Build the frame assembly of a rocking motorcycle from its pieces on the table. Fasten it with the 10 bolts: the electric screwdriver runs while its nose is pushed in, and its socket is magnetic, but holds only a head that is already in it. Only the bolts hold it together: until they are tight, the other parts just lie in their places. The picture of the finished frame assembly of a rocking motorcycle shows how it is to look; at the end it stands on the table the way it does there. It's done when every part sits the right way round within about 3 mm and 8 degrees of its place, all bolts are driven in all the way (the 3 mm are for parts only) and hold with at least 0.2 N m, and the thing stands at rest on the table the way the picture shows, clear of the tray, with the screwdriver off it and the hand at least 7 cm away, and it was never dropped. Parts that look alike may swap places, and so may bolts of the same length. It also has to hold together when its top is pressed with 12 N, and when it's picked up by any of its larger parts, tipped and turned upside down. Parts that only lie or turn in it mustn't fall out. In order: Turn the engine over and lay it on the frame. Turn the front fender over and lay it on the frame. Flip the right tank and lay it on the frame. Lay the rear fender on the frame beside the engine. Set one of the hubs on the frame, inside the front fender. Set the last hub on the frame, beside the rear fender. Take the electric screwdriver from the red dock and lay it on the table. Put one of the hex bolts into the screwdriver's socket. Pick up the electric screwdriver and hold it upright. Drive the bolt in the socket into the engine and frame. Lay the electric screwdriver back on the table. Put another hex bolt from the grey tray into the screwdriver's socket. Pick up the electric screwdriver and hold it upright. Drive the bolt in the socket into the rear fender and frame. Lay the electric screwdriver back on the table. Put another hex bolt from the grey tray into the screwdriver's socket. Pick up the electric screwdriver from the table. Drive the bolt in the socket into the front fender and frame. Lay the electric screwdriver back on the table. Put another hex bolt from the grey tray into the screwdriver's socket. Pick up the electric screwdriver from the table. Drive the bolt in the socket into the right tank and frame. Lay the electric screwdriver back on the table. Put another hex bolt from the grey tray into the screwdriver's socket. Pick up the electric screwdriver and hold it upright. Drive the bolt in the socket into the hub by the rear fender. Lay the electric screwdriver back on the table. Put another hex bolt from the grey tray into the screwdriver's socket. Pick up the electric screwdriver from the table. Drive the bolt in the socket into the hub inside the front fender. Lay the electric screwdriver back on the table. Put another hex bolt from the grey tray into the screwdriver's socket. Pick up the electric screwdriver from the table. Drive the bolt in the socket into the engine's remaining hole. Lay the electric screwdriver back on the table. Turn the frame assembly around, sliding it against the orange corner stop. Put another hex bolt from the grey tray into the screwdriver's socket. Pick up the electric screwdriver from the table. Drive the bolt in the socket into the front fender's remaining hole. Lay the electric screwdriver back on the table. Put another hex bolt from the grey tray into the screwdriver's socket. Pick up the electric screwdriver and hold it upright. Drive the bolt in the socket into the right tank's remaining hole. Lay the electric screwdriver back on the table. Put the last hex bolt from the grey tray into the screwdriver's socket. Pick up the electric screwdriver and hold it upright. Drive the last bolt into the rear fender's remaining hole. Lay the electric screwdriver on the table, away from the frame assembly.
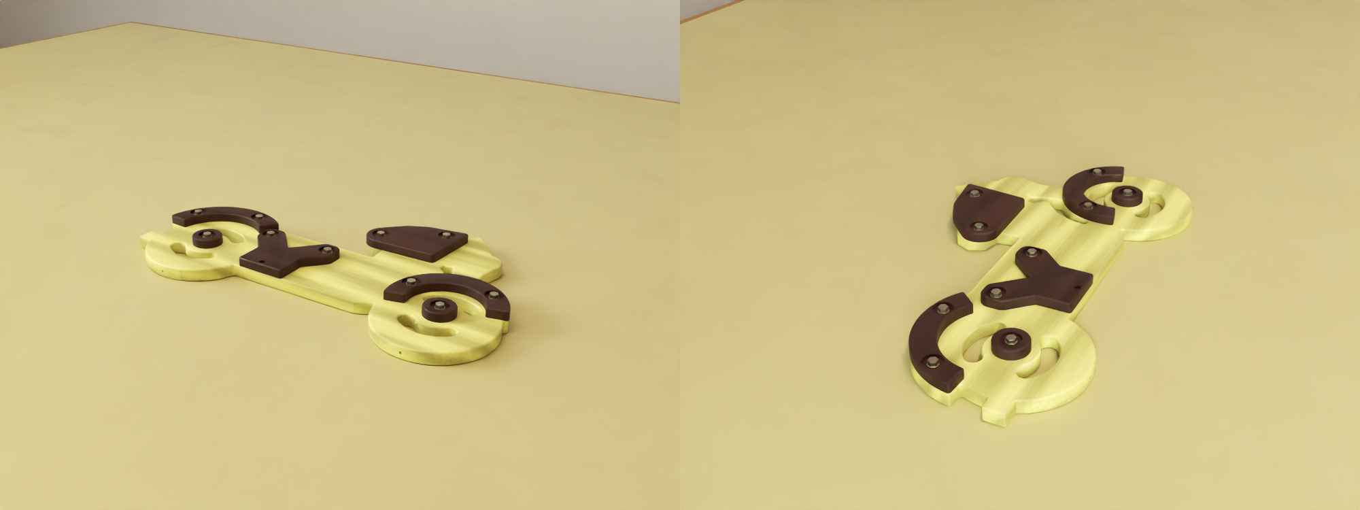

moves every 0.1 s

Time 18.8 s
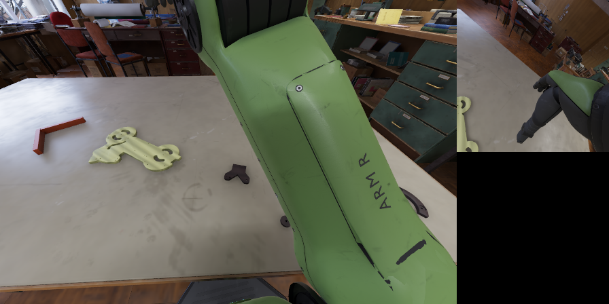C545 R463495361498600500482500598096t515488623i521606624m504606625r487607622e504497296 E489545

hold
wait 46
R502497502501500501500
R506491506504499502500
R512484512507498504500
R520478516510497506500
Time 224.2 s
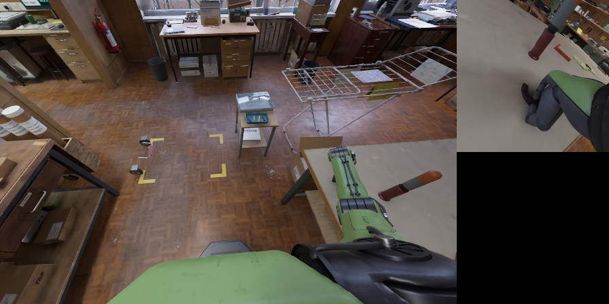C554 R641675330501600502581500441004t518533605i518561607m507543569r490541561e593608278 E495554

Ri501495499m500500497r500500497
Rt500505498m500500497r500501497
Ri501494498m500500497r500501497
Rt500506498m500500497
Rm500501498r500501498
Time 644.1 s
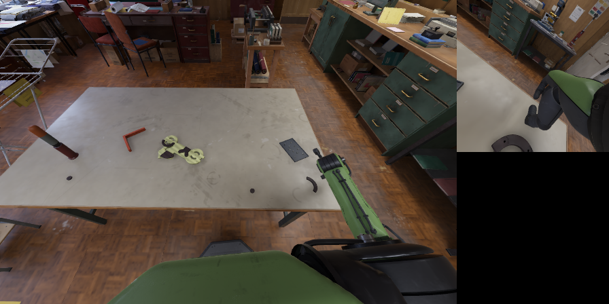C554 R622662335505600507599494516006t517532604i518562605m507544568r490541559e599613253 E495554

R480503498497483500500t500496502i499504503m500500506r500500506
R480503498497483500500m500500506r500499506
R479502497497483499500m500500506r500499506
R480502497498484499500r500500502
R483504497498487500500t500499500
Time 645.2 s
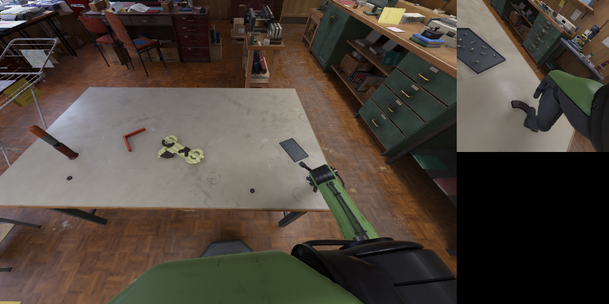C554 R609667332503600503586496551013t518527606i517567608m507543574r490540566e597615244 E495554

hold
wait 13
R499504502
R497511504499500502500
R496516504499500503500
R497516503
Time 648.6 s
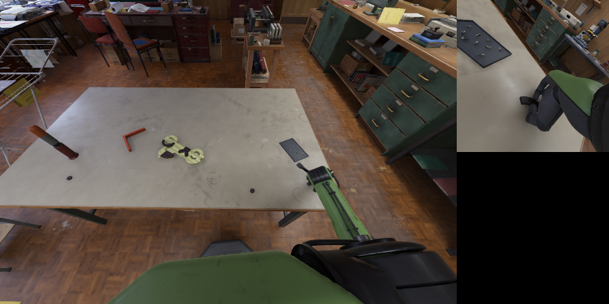C554 R608674334499600502586500551003t518534605i518561607m507543565r490541558e594618246 E495554

Rm500501498r500501499
Rr500501499
Rm500501499r500501499
Rr500501499
hold
R500500500i500495498
R500495499t500504499
R500489499500500499500i501496498
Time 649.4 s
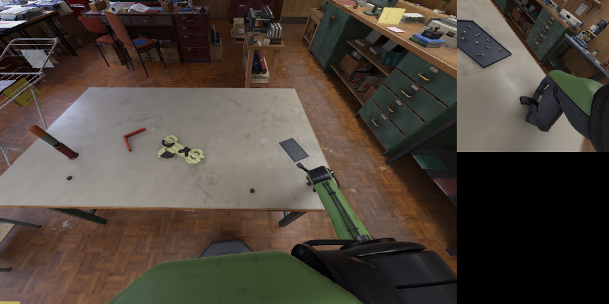C554 R608673334500600502586499551004t518534606i518561607m507545563r490543556e594618246 E495554

R500483499500500498500
R500480500500500497500i501496498
R499478500501499497500
R499481500501498497500
R499490500
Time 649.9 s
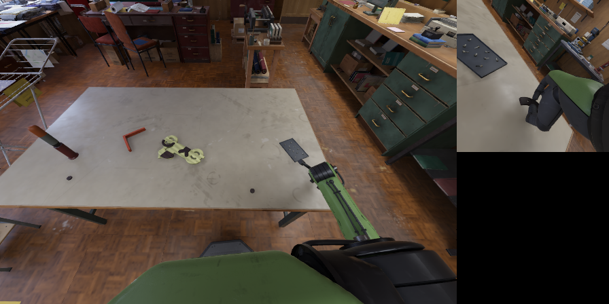C554 R608663334504600503585495553004t518534606i518560607m507545563r490543556e598615245 E495554

R500497500
hold
R500500500
Rr500500501
hold
hold
hold
hold
Rm500500501
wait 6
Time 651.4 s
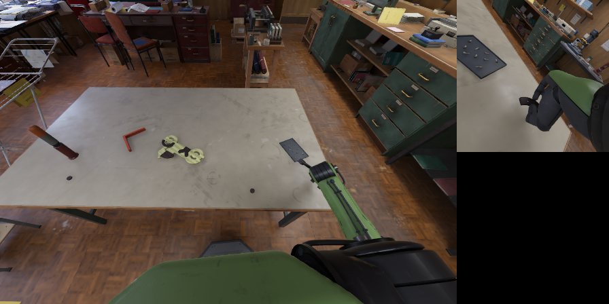C554 R608663333505600503585494553004t518534606i518560607m507545564r490543557e598615245 E495554

Ri500496499
hold
hold
Ri501496498
hold
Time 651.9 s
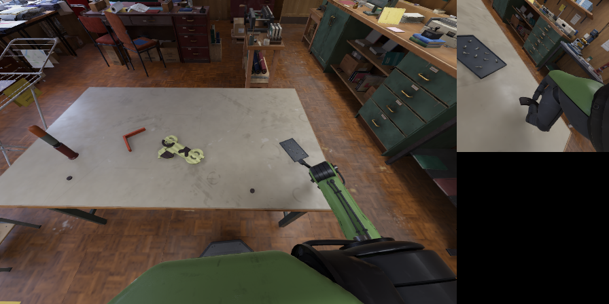C554 R608663333505600503585494553004t517534606i518560608m507545564r490543557e598615245 E495554

hold
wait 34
Rt501504498
hold
hold
hold
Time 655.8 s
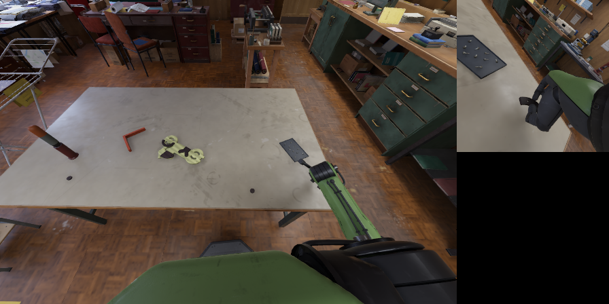C554 R608663333505600503585494553004t518534606i518560608m507545564r490543557e598615245 E495554

hold
hold
R500494500500500499500
R500484500500500498500
R499473500501499496500t500504498
R499463500501497494500
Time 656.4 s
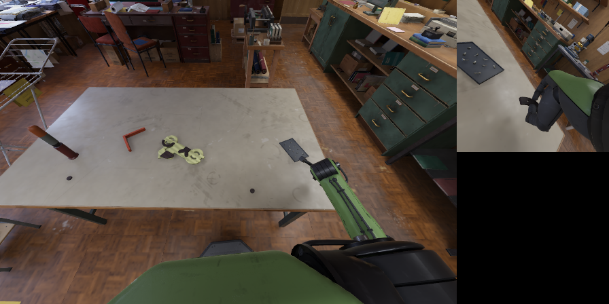C554 R608655333509600504584490554004t518534606i518560608m507545564r490543557e600613246 E495554

R499457500501495492500
R498453500501494491500
R498452500502494491500
R498452500502494490500
R498452499502494490500
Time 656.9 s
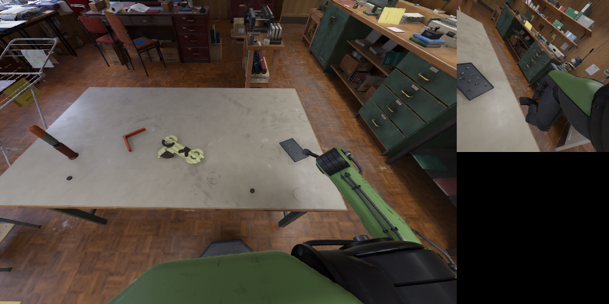C554 R607630334525597509575475562004t518534606i518560608m507545564r490543557e609604247 E495554

R498451499503495490500
R498452500504495490500
R498453500504495490500
R499458500503496491500
R499463500503497492500
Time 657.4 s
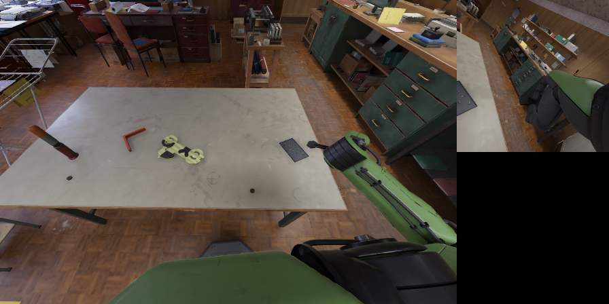C554 R607606334540590518564459565004t518534606i518560608m507545564r490543557e617592252 E495554

R499475500503498495500
R500488500
R501498500500500499500
R501500500
hold
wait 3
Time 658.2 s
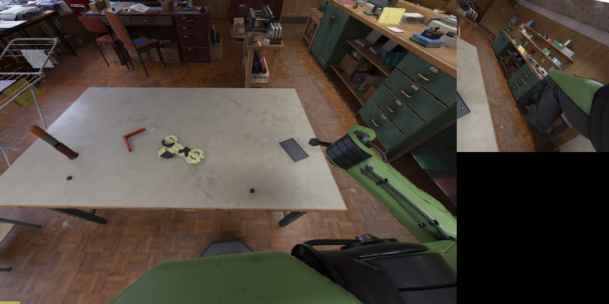C554 R607601334542588520561455565004t518534606i518560608m507545564r490543557e619588253 E495554

R499500501 B500500505
R496499503500498501500 B500500512
R492498507500497501500 B500500522
R490498510500496502500 B500500530
R489498512499495502500 B500500538
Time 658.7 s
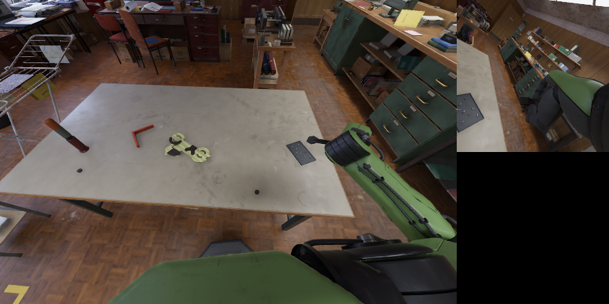C554 R604601337540589522559457568004t518534606i518560608m507545564r490543557e617592253 E495554

R488498511499494501500 B500500545
R488498510500495501500 B500500552
R489498509500495502500 B500500559
R489498510500495502500 B500500565
R489499509500495501500 B500500570
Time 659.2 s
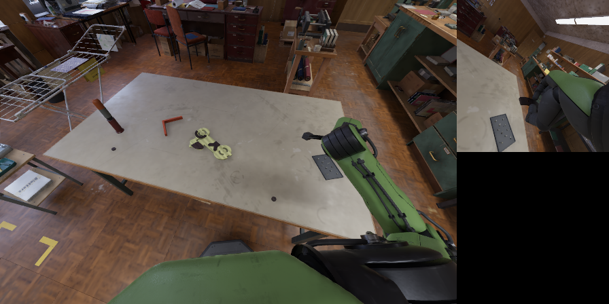C554 R598600342535590525554459574004t518534606i518560608m507545564r490543557e611599257 E495554

R490499508500496501500 B500500575
R492499506500497501500 B500500579
R492499506500497501500 B500500582
R493499505 B500500583
R495499503500498501500 B500500585
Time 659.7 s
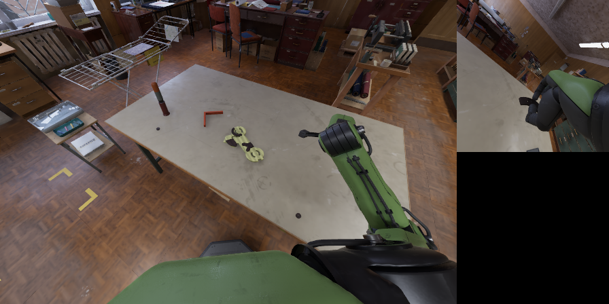C554 R594599345532591526550460577004t518534606i518560607m507545564r490543557e607604259 E495554

R496499502 B500500587
R497499502500498500500 B500500587
R498500501500499500500 B500500586
R500500500 B500500584
R501500498500501500500 B500500581
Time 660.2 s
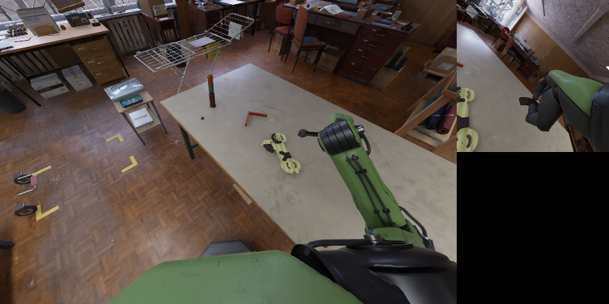C554 R593599346532591526549460577004t518534606i518560607m507545564r490543557e606604260 E495554

R503500497 B500500577
R505500495501502500500 B500500573
R506500494501503499500 B500500567
R507500494500503499500 B500500562
R508501493500503499500 B500500555
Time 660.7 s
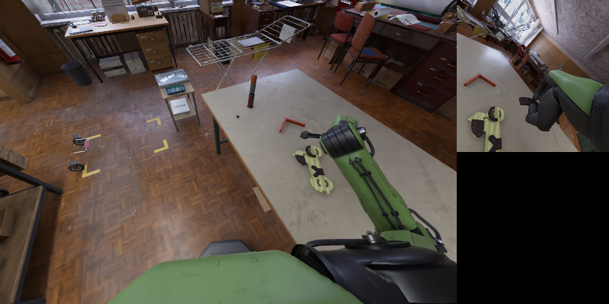C554 R596600343534591525552459575004t518534606i518560607m507545564r490543557e609602259 E495554

R509501492500504499500 B500500548
R510501491500504499500 B500500541
R510501491500505499500 B500500534
R511501490500505499500 B500500526
R511502489500505498500 B500500517
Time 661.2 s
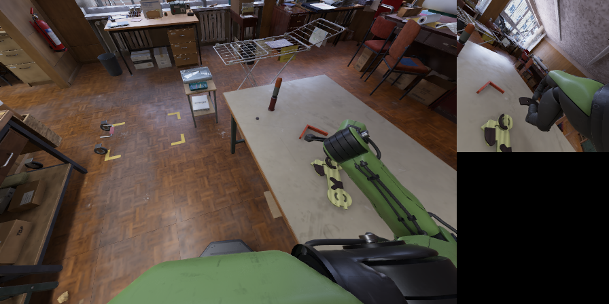C554 R602600338538590523557458570004t518534606i518560607m507545564r490543557e614596256 E495554

R512502488500505498500 B500500508
R511502488501505498500 B502500502
R509502491501504499500 B507500499
R506501495500503499500 B514500499
R503501499 B521500499
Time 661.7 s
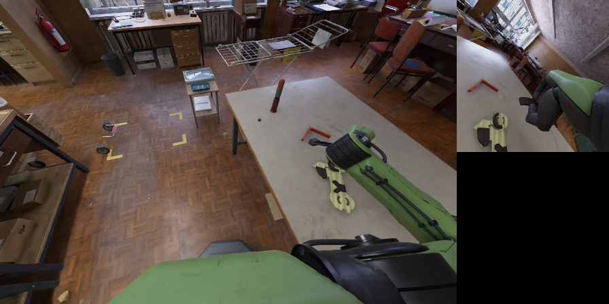C554 R607601334542588521561455565004t518534606i518560607m507545564r490543557e619589253 E495554

R501501501499501500500 B527500500
B533500500
B540500500
B546500500
B551500500
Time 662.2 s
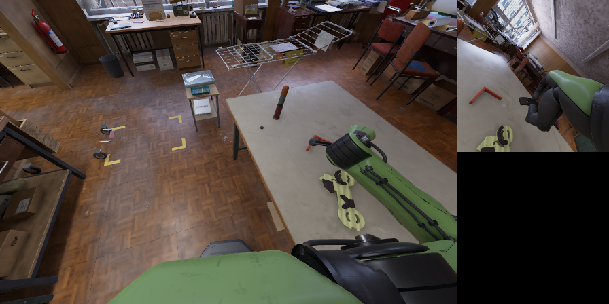C554 R607601334542588520561456565004t518534606i518560607m507545564r490543557e619589251 E495554

B555500500
B560500500
B564500501
R499500501 B567500501
B570500501
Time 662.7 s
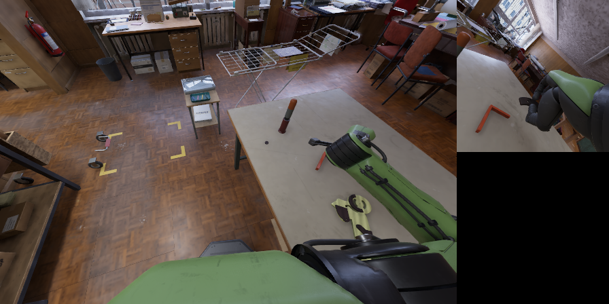C554 R607601334542588520561456565004t518534606i518560607m507545564r490543557e619589250 E495554

R500500500 B573500500
B575500500
B575500500
B576500501
B576500501
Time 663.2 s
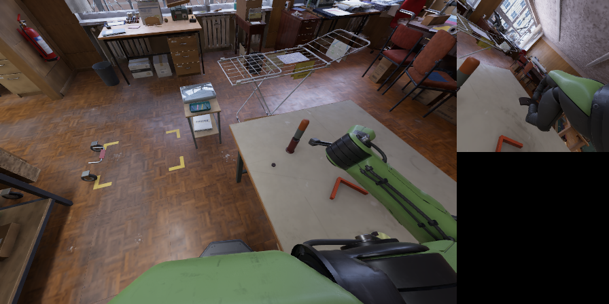C554 R607601334542588520561456565004t518534606i518560607m507545564r490543557e619589249 E495554

B575500500
B574500500
Ri501496498 B572500500
B569500501
B567500501
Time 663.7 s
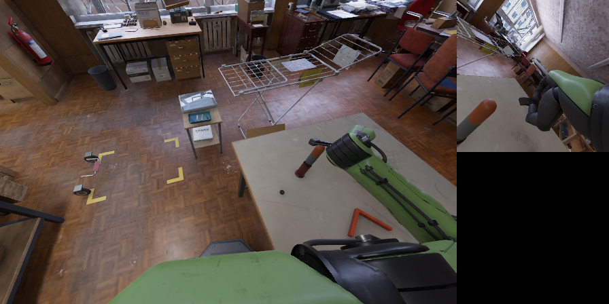C554 R607601334542588520561456565004t518534606i519560607m507545564r490543557e619589253 E495554

Ri500496498 B563500500
B558500500
B554500500
B549500500
B544500500
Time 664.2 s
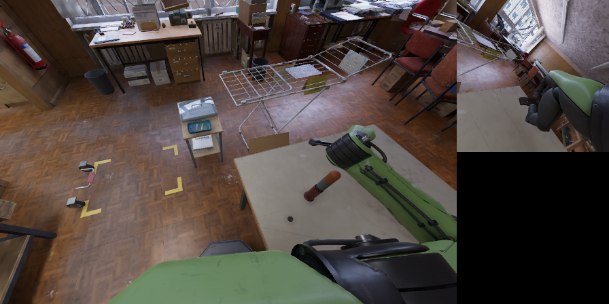C554 R607601334542588520561456565004t518534606i518560607m507545564r490543557e619589253 E495554

B538500501
B532500501
B525500500
B518500500
B512500500
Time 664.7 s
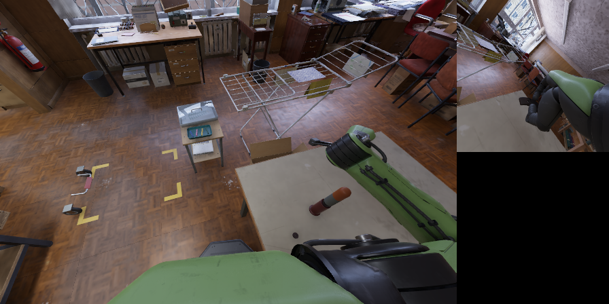C554 R607601334542588520561456565004t518534606i518560607m507545564r490543557e619589252 E495554

hold
R500500498 B501500496
R502500496501501499500 B500500490
R505500493501502499500 B500500482
R507502492500504499500 B500500475
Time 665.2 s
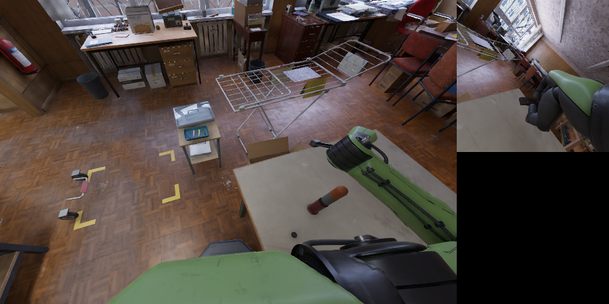C554 R608602332544588520562455564004t518534606i518560607m507545564r490543557e620586253 E495554

R508503491500505499500 B500500468
R508502490500504498500 B500500461
R508502490500504498500 B500500454
R508502490500505498500 B500500447
R507502491500505499500 B500500442
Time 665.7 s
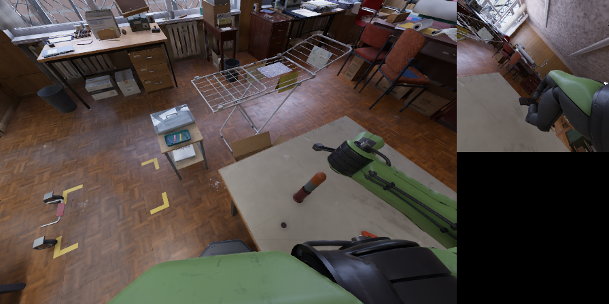C554 R613603327548586516566453558004t518534606i518560607m507545564r490543557e623580253 E495554

R506503491500504499500t500504498 B500500436
R505502492500503498500 B500500431
R505501492500503498500 B500500427
R504501493500503499500 B500500423
R504502494500503499500 B500500420
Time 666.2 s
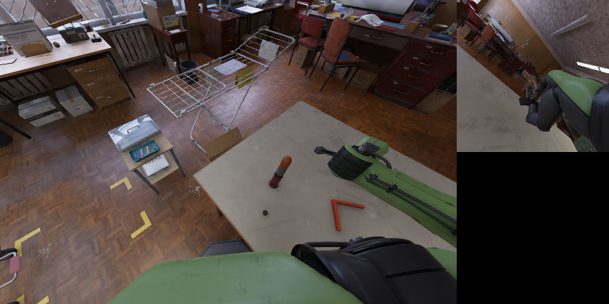C554 R615604324551585514568451554004t518534606i518560607m507545564r490543557e625575249 E495554

R503502494500503499500 B500500416
R503501495 B500500414
R502500496500502499500 B500500413
R501500497 B500500413
B500500412
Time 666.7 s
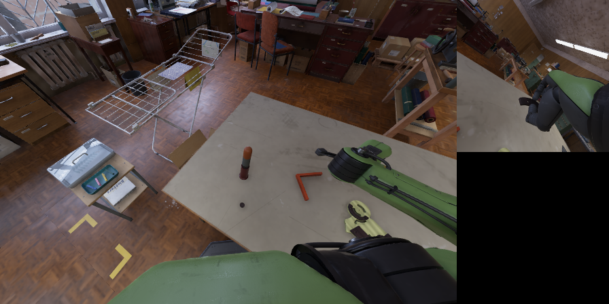C554 R617605321552585512569450552003t518534606i518560607m507545564r490543557e625573252 E495554

R500500499 B500500412
B500500414
R500500500 B500500416
R499499502 B500500418
R498499503500499500500 B500500421
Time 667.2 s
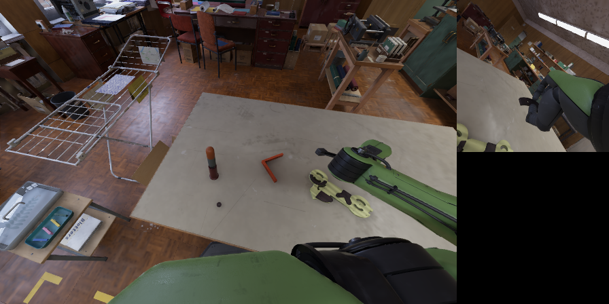C554 R617605322552585512569450552003t518534606i518560607m507545564r490543557e625574252 E495554

R497498504500498500500 B500500426
R496498505500498501500 B500500431
R495498506501497501500 B500500436
R495498506500497501500 B500500440
R495497506500497501500 B500500446
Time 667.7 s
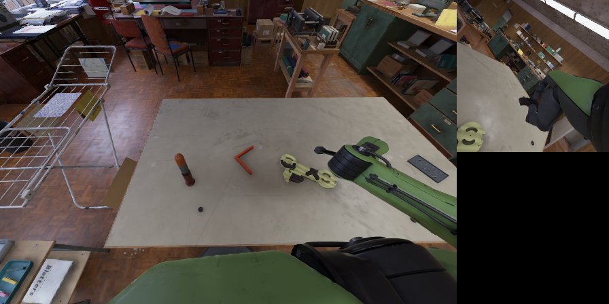C554 R615604324550586514568451555003t518534606i518560607m507545564r490543557e625575252 E495554

R495497508500497501500 B500500453
R494497509500496501500 B500500460
R493497509500496501500 B500500467
R492497509500496501500 B500500474
R492497510500495502500 B500500481
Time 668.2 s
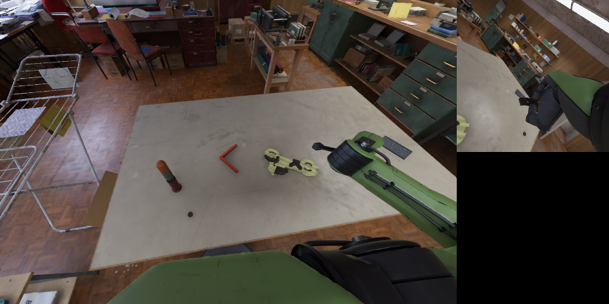C554 R611602329547587518565453560003t518534606i518560607m507545564r490543557e623581251 E495554

R491498510500495502500 B500500488
R491497510500496502500
R491497510500496502500
R493498508500496501500
R495499505
